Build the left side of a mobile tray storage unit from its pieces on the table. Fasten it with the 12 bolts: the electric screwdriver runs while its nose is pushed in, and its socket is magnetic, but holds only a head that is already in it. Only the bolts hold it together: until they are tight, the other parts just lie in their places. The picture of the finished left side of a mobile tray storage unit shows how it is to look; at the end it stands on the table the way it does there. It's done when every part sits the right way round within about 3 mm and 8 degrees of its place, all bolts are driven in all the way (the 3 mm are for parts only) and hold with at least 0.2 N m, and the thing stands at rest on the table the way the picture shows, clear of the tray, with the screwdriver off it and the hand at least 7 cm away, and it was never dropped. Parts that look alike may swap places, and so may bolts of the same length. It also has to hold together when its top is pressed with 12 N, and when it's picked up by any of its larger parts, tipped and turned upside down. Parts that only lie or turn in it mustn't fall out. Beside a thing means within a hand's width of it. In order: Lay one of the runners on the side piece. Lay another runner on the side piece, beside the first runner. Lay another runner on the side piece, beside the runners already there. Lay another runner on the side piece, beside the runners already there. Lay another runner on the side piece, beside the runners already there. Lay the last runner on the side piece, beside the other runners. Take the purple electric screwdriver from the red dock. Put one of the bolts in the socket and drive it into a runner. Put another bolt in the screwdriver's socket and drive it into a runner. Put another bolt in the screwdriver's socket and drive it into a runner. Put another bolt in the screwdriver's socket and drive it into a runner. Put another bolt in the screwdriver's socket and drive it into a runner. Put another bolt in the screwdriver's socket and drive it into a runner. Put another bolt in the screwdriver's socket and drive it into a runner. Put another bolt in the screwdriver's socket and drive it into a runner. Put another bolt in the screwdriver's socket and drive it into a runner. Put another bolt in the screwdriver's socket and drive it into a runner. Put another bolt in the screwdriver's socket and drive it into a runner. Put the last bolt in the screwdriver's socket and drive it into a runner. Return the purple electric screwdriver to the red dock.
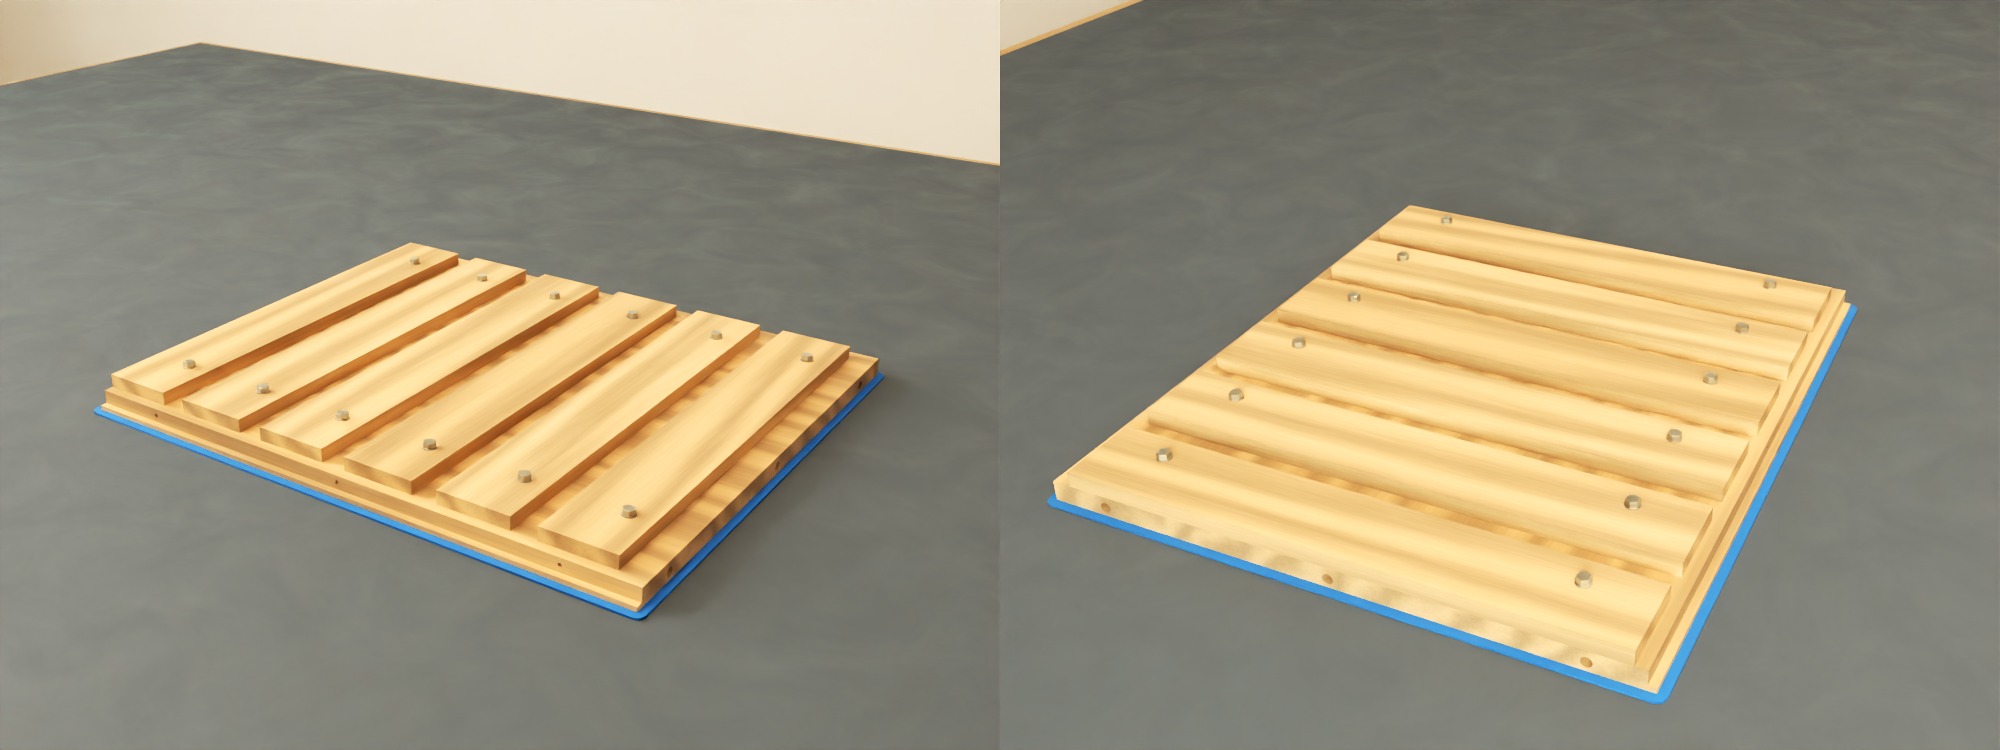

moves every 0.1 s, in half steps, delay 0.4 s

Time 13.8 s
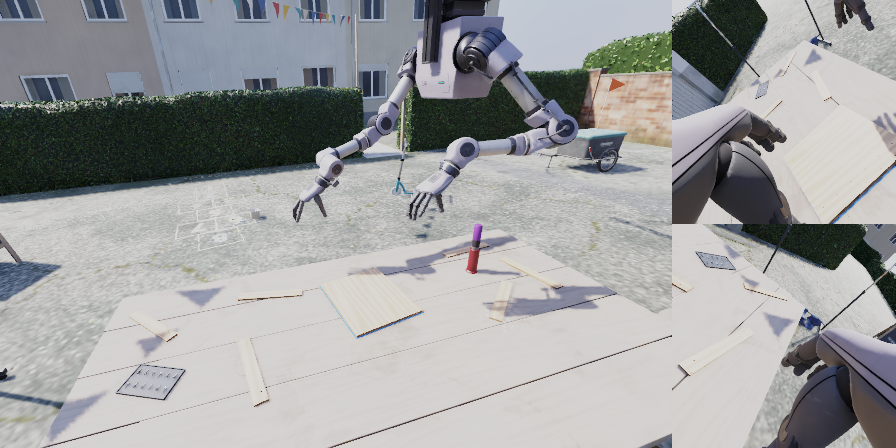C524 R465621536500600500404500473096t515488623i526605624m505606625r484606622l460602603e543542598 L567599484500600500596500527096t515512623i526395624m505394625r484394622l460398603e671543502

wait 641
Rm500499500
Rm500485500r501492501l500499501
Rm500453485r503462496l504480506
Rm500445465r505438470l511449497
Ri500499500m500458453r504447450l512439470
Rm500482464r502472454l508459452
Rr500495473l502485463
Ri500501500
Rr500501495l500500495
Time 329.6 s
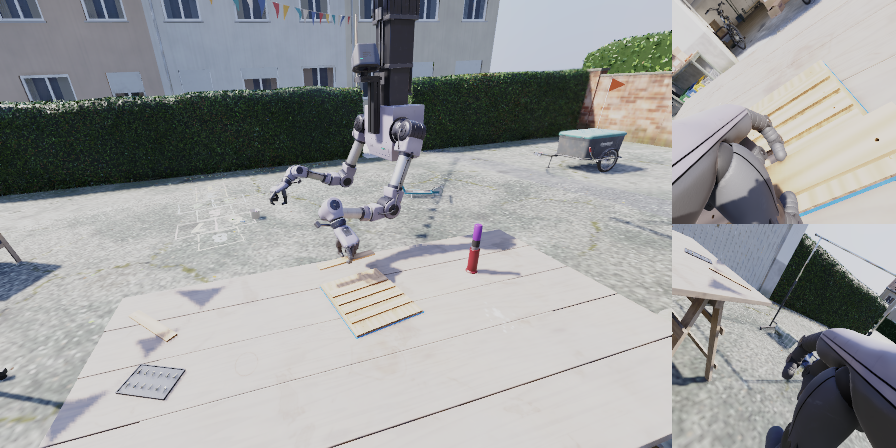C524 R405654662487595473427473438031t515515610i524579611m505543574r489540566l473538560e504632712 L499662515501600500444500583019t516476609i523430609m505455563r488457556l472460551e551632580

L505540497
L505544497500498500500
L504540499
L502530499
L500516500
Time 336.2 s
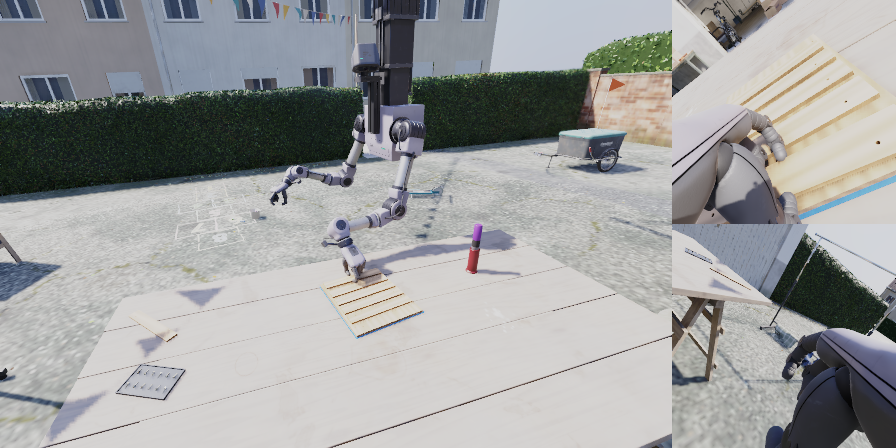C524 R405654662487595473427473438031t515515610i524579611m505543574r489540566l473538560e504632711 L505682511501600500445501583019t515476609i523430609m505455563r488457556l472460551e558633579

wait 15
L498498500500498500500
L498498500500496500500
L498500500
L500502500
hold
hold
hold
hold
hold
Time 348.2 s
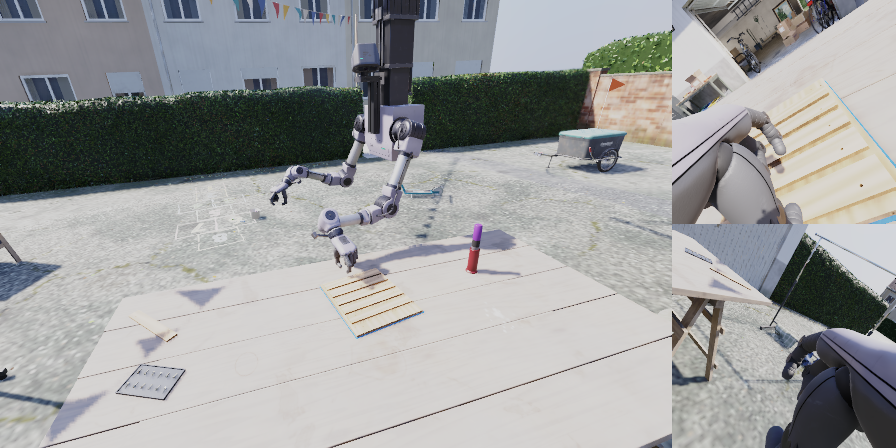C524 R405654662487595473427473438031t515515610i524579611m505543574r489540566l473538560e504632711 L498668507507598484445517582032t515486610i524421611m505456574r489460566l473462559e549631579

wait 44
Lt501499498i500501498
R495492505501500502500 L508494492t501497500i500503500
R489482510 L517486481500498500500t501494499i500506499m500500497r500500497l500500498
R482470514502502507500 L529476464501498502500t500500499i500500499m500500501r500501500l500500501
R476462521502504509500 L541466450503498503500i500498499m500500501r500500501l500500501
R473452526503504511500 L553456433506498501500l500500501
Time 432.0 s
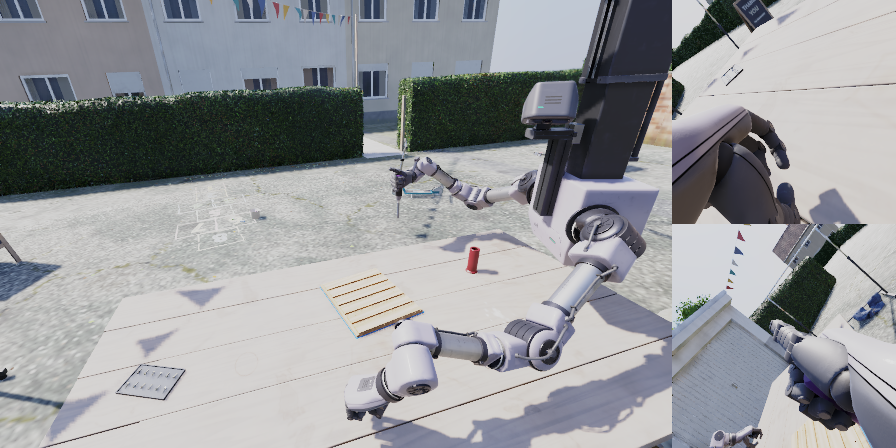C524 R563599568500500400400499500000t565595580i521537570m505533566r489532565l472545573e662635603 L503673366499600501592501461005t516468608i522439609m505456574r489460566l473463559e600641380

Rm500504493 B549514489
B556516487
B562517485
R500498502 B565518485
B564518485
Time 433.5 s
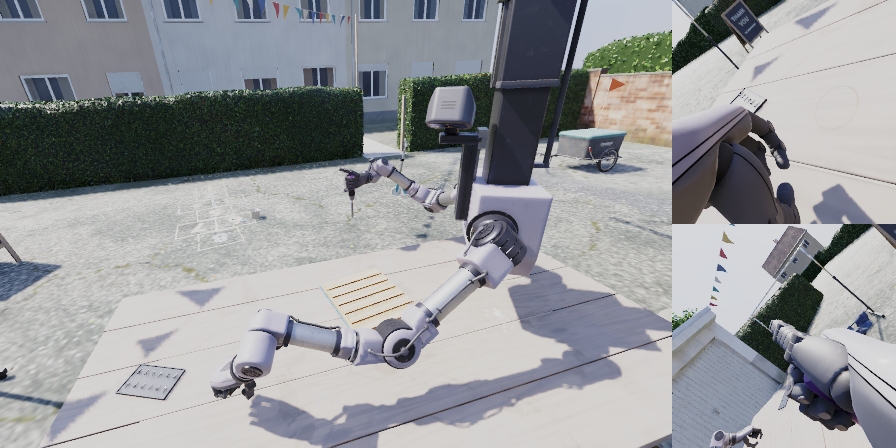C524 R508599576490500401401499510000t565595580i521537570m505533566r489532564l472545573e610635600 L427674380500600501587501451005t516468608i522439609m505456574r489460566l473463559e525641384

B547520488
B555523486
B559525484
B561525484
B561525484
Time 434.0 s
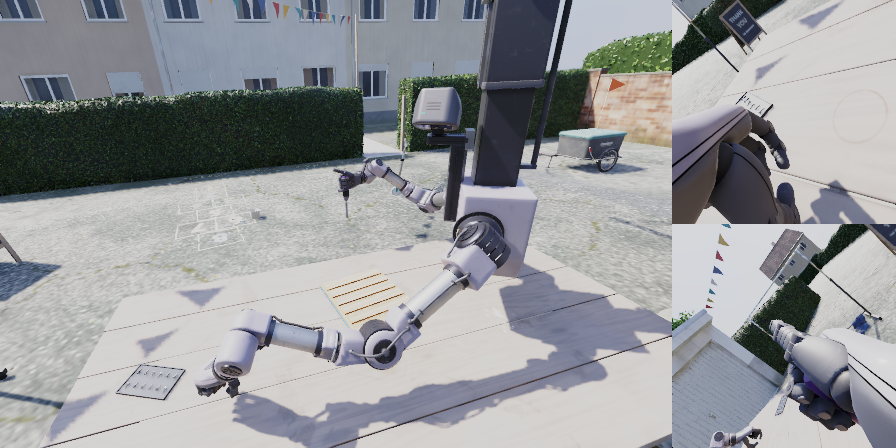C524 R493599577486500401401499514000t565595580i521537570m505533566r489532564l472545573e598635598 L408674384500600501586501449005t516468608i522439609m505456574r489460566l473463559e508641385

B558524485
B551522486
B544519488
B533514491
B522509495
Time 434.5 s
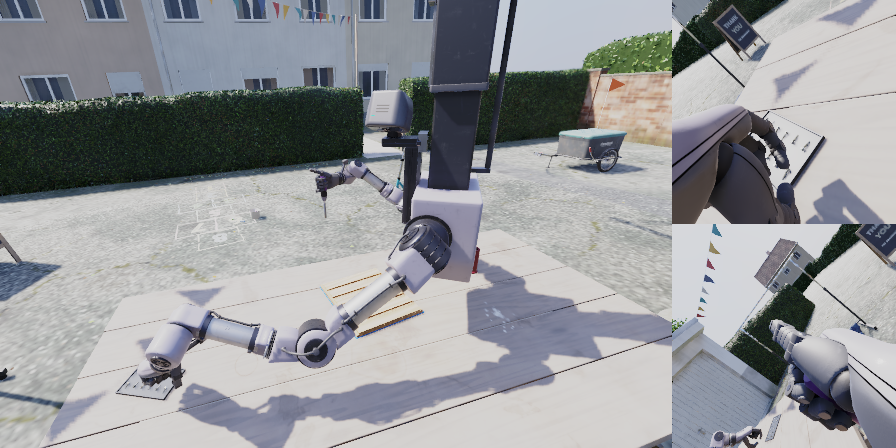C524 R466599580481500402402499519000t565595580i521537570m505533566r489532564l472545573e572635596 L369674392500600501583501444005t516468608i522439609m505456574r489460566l473463559e470641387

B510504498
B493497502
hold
hold
hold
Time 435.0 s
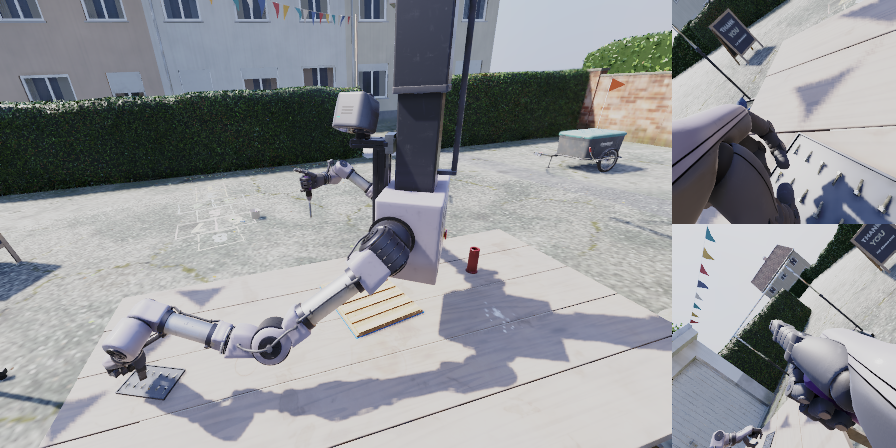C524 R455599582479500402402499521000t565595580i521537570m505533566r489532564l472545573e559635595 L354673396500600501581501442005t516468608i522439609m505456574r489460566l473463559e451641390

hold
hold
hold
hold
hold
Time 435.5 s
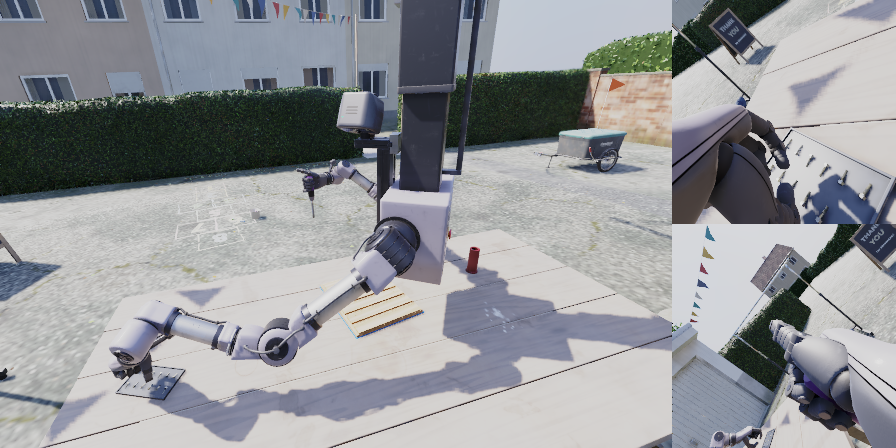C524 R457599581479500402402499521000t565595580i521537570m505533566r489532564l472545573e561635595 L357673396499600501582501442005t516468608i522439609m505456574r489460566l473463559e455641389

hold
hold
hold
hold
hold
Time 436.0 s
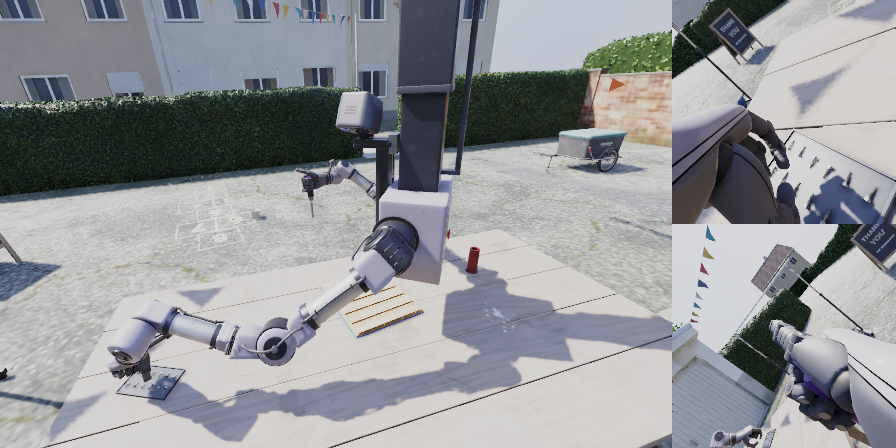C524 R457599582479500402402499521000t565595580i521537570m505533566r489532564l472545573e561635595 L357674396500600501582501442005t516468608i522439609m505456574r489460566l473463559e454641389

hold
hold
hold
hold
B494498501
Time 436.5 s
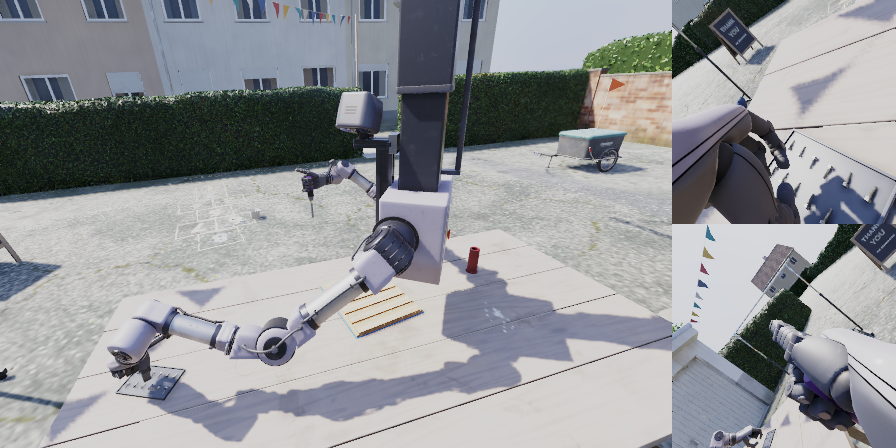C524 R458599581479500402402499521000t565595580i521537570m505533566r489532564l472545573e561635595 L357674396500600501582501442005t516468608i522439609m505456574r489460566l473463559e454641389

B487495503
B482492505
B479490506
B477489507
B475488507
B474488507
B472488507
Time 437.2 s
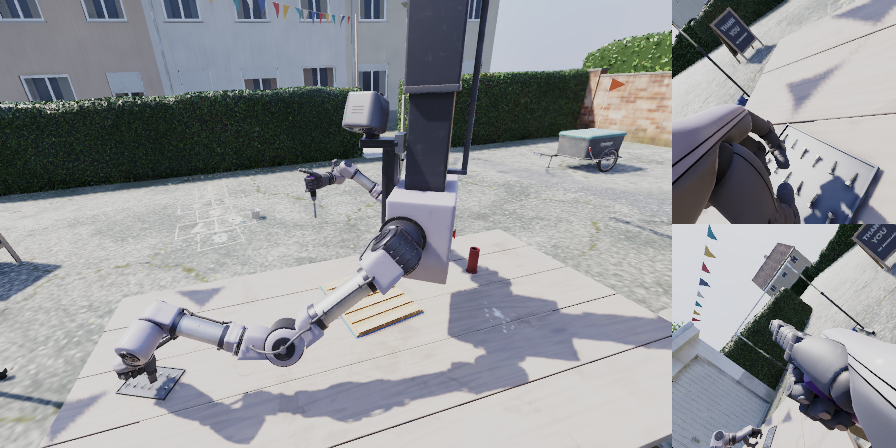C524 R463599580480500402402499520000t565595580i521537570m505533566r489532564l472545573e567635595 L366674393500600501582501443005t516468608i522439609m505456574r489460566l473463559e462641388

B508503498
hold
hold
hold
hold
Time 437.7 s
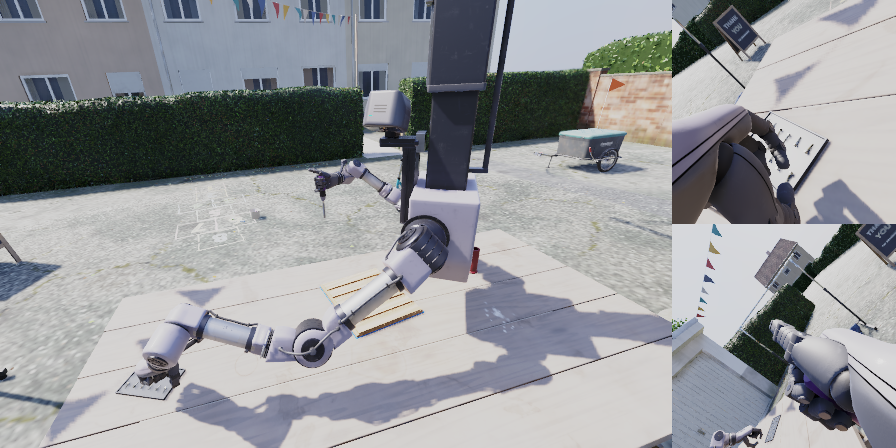C524 R474601580481500402402501519000t565595580i521537570m505533566r489532564l472544573e575635596 L380677391501600501583499444005t516468608i522439609m505456574r489460566l473463559e475641387

hold
hold
hold
hold
hold
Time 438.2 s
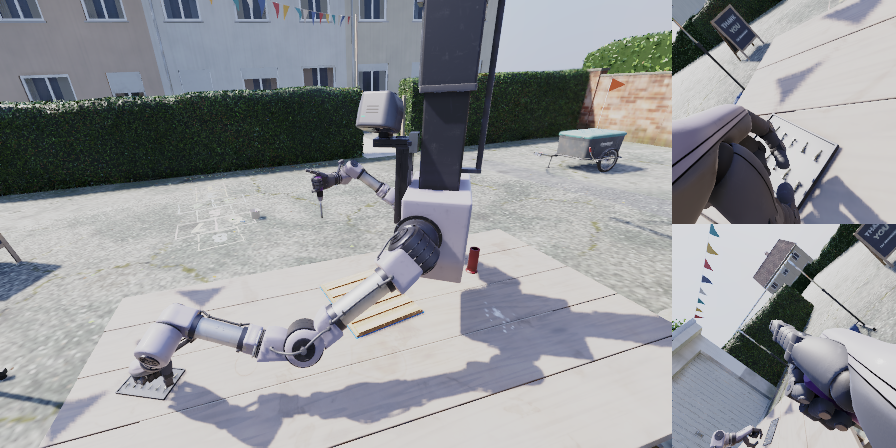C524 R470600580481500402402500519000t565595580i521537570m505533566r489532564l472544573e572635596 L375675392500600501583500444005t516468608i522439609m505456574r489460566l473463559e470641388

hold
hold
hold
hold
hold
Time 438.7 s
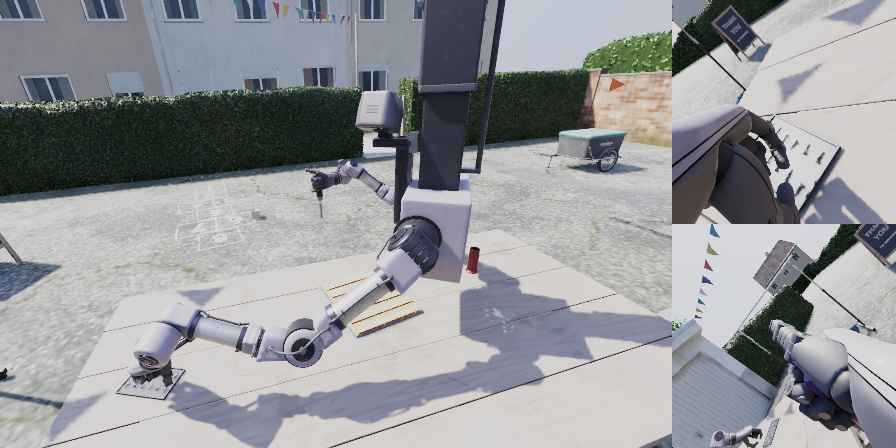C524 R469599580481500402402499519000t565595580i521537570m505533566r489532564l472544573e572635596 L373674392500600501583501444005t516468608i522439609m505456574r489460566l473463559e470641388

hold
hold
hold
hold
hold
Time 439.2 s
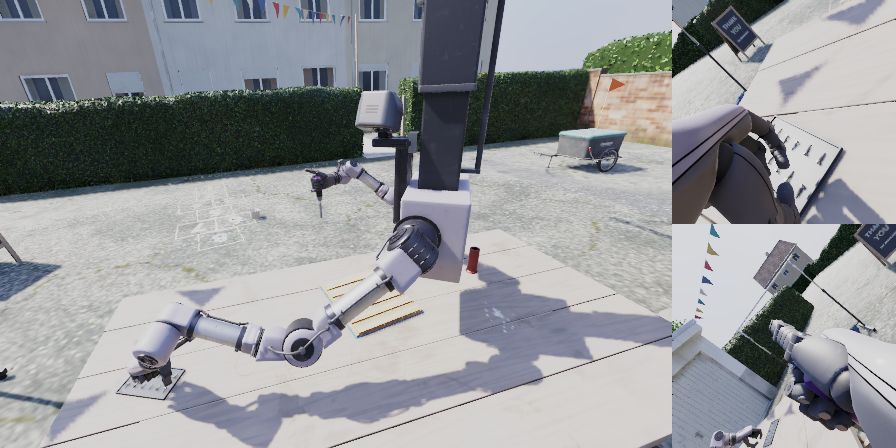C524 R468599580481500402402499519000t565595580i521537570m505533566r489532564l472544573e572635596 L373674392500600501583501444005t516468608i522439609m505456574r489460566l473463559e470641388

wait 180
B501501500
B503502499
B506503498
B508504498
B510504497
B512505496
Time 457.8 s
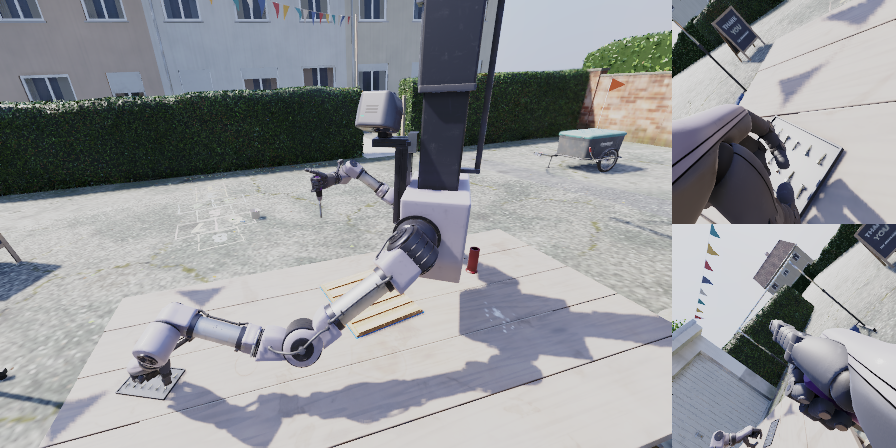C524 R468599580481500402402499519000t565595580i521537570m505533566r489532564l472544573e571635596 L373674392500600501583501444005t516468608i522439609m505456574r489460566l473463559e469641388

B514506496
B514506496
B514506496
B514506496
B513506497
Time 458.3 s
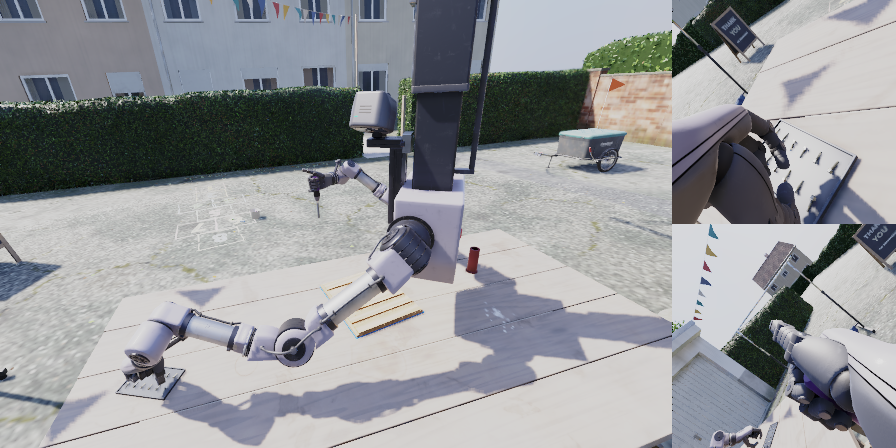C524 R464599581480500402402499520000t565595580i521537570m505533566r489532564l472544573e567635595 L366674394500600501582501443005t516468608i522439609m505456574r489460566l473463559e462641388

B511505497
B508504498
B506503498
hold
B499499500
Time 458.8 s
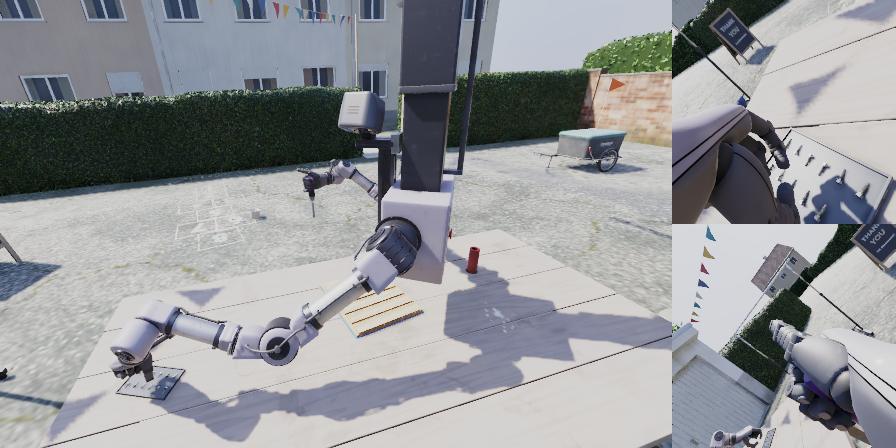C524 R458599582479500402402499521000t565595580i521537570m505533566r489532564l472544573e561635595 L358674396500600501582501442005t516468608i522439609m505456574r489460566l473463559e454641389

hold
hold
hold
hold
hold
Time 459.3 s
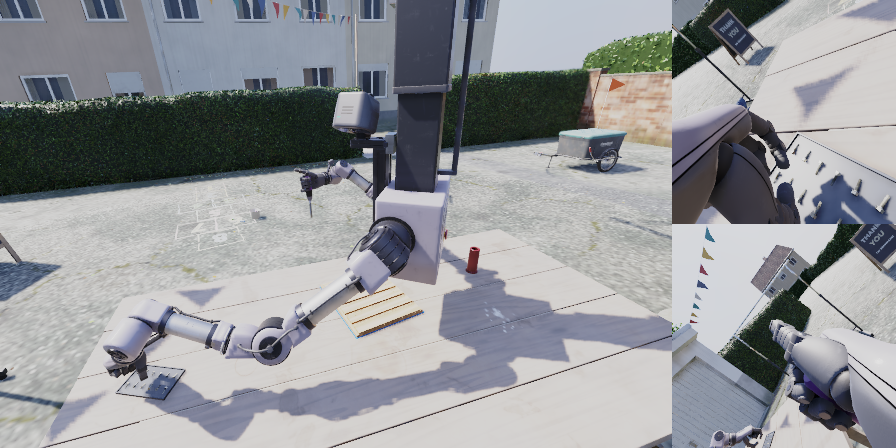C524 R456599582479500402402499521000t565595580i521537570m505533566r489532564l472544573e560635595 L355674396500600501581501442005t516468608i522439609m505456574r489460566l473463559e453641390

hold
hold
hold
hold
hold
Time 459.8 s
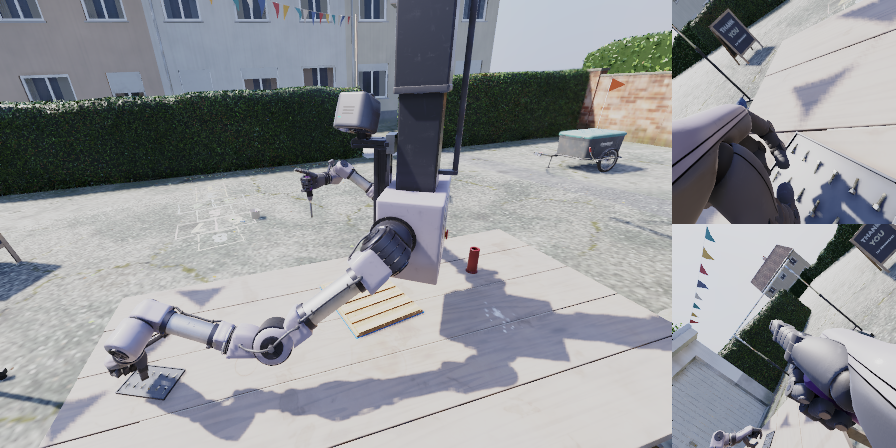C524 R456599582479500402402499521000t565595580i521537570m505533566r489532564l472544573e560635595 L356674396500600501581501442005t516468608i522439609m505456574r489460566l473463559e453641390

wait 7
B499500500
B498499500
B497498501
B495497502
B494497502
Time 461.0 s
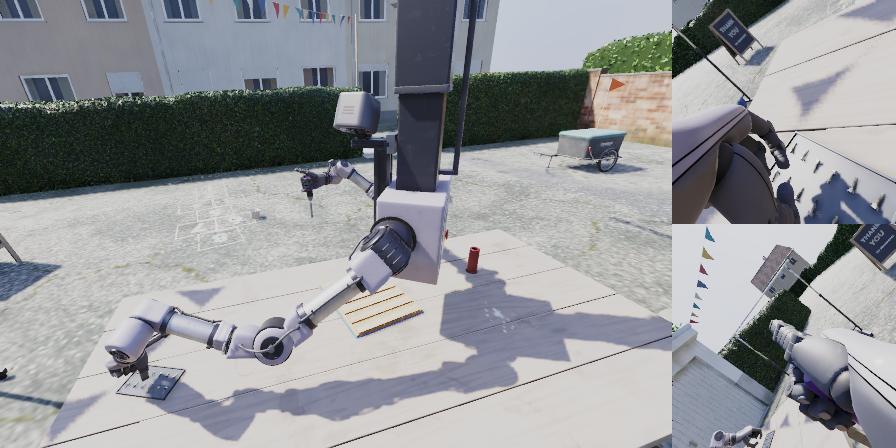C524 R456599582479500402402499521000t565595580i521537570m505533566r489532564l472544573e560635595 L356674396500600501581501442005t516468608i522439609m505456574r489460566l473463559e453641390

B494497501
B494498501
B494497502
B493497502
B493497502
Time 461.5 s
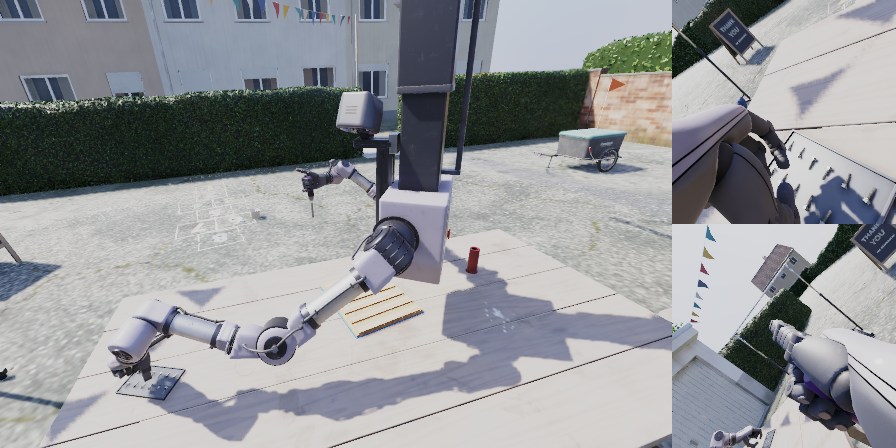C524 R459599582479500402402499521000t565595580i521537570m505533566r489532564l472544573e562635595 L359674396500600501582501442005t516468608i522439609m505456574r489460566l473463559e456641389

B493497502
B493497502
B493497502
B493497502
B493497502
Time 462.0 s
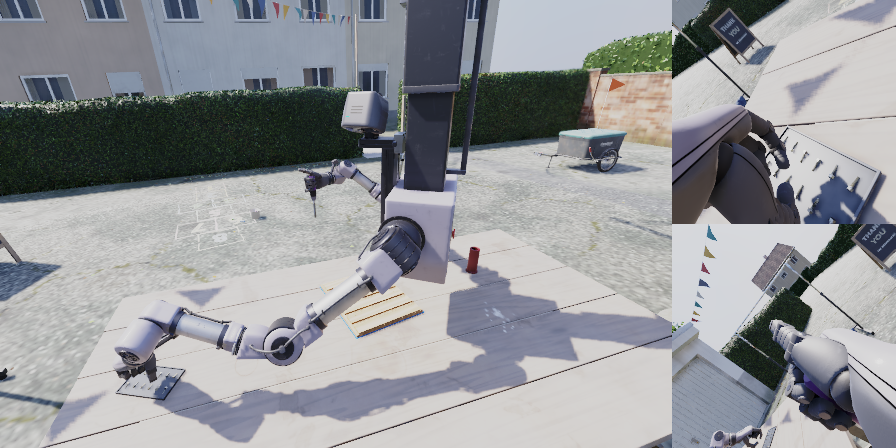C524 R462599581480500402402499520000t565595580i521537570m505533566r489532564l472544573e565635595 L363674395500600501582501443005t516468608i522439609m505456574r489460566l473463559e460641389

B493497502
B493497502
B494498502
B495498502
B496498501
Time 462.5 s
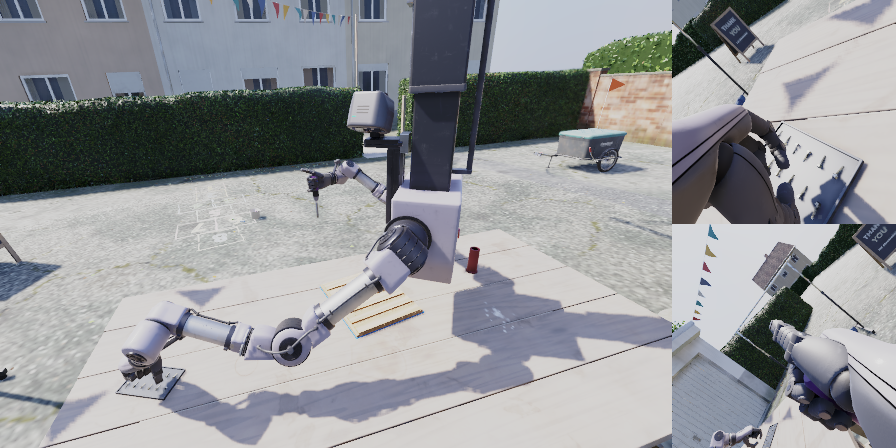C524 R465599581481500402402499519000t565595580i521537570m505533566r489532564l472544573e568635596 L368674393500600501583501444005t516468608i522439609m505456574r489460566l473463559e465641388

B496498501
B501501500
hold
hold
hold
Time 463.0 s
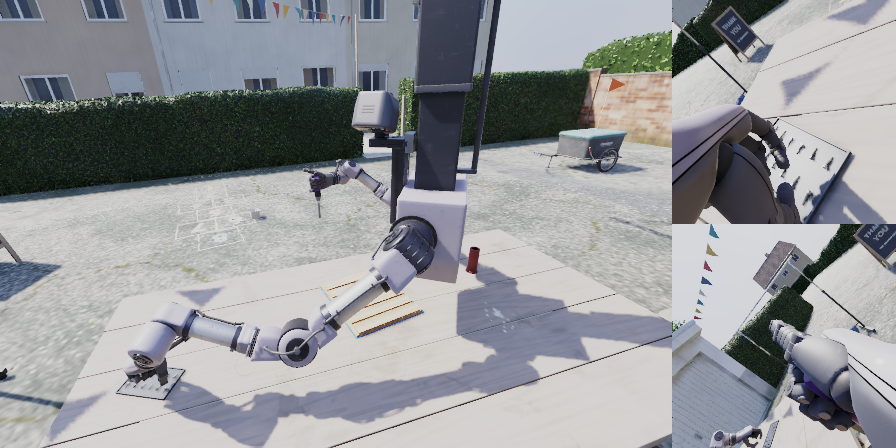C524 R467599580481500402402499519000t565595580i521537570m505533566r489532564l472544573e570635596 L370674392500600501583501444005t516468608i522439609m505456574r489460566l473463559e468641388

hold
hold
hold
hold
hold
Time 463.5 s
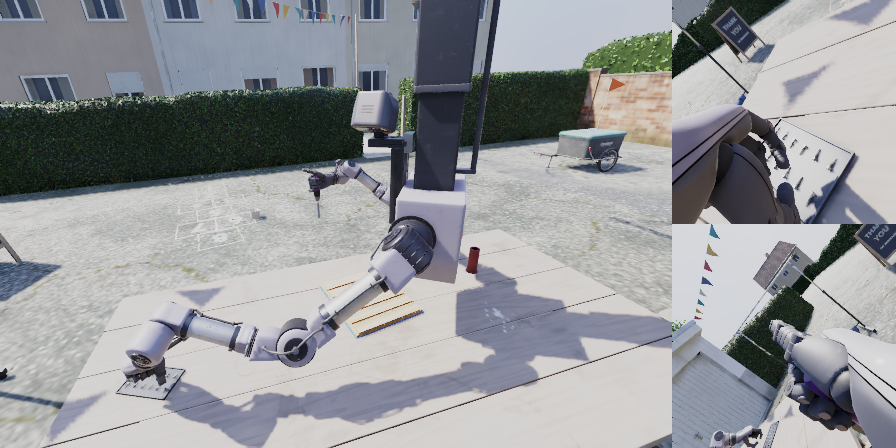C524 R466599580481500402402499519000t565595580i521537570m505533566r489532564l472544573e570635595 L370674392500600501583501444005t516468608i522439609m505456574r489460566l473463559e467641388

hold
hold
hold
hold
hold
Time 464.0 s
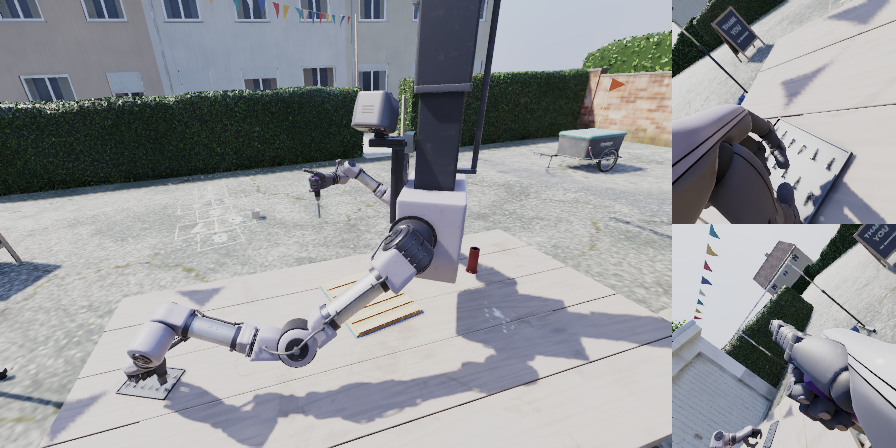C524 R466599580481500402402499519000t565595580i521537570m505533566r489532564l472544573e570635595 L370674392500600501583501444005t516468608i522439609m505456574r489460566l473463559e467641388

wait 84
Li500499500
L503504503500488500500t500501500
L507508504500474500500
L513512507500464500500
L513512507500462500500
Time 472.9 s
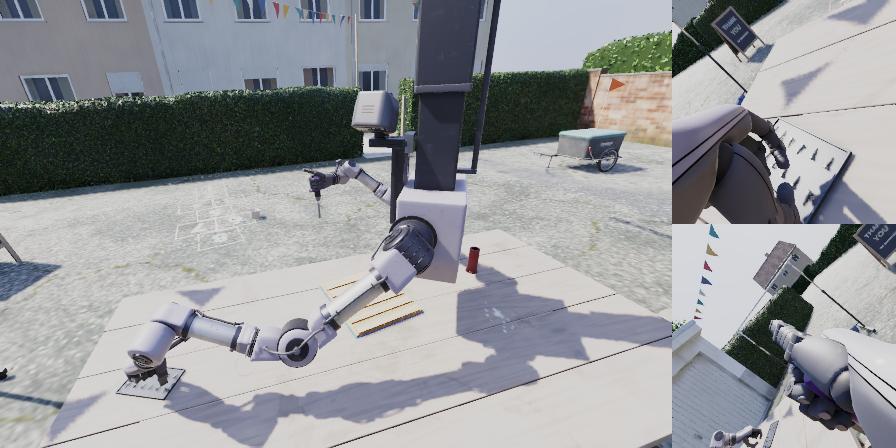C524 R466599580481500402402499519000t565595580i521537570m505533566r489532564l472544573e570635595 L370674392500600501583501444005t516468608i522439609m505456574r489460566l473463559e467641388

L510512509500462500500
L510512509500462500500
L511512507500462500500
L513512507498462500500
L511512507498462500500
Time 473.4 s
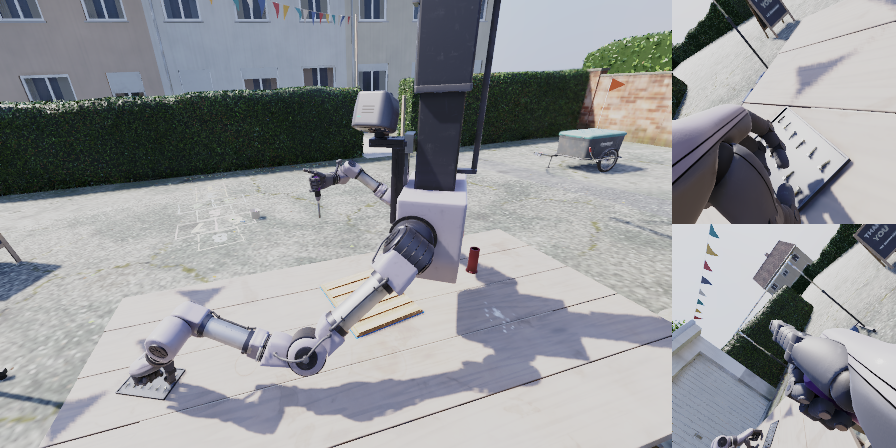C524 R466599580481500402402499519000t565595580i521537570m505533566r489532564l472544573e570635595 L373677394500600501596501474006t516469608i522438610m505456574r489460566l473463559e473649388

L511514507500462500500
L507514504500474500500
L503520503
L500520500498498500500
L500518500
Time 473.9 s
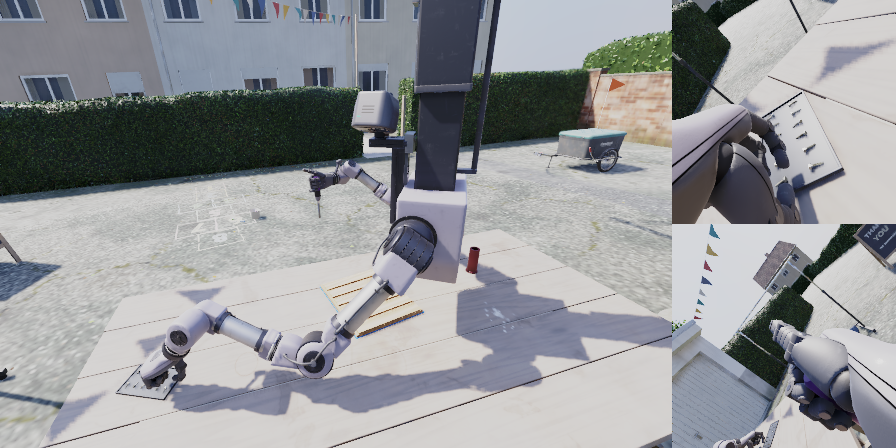C524 R466599580481500402402499519000t565595580i521537570m505533566r489532564l472544573e570635595 L375679395499600500600501504006t516469608i522438610m505456574r489460566l473463559e477656392

L500514500
L500510502
hold
L500502500
hold
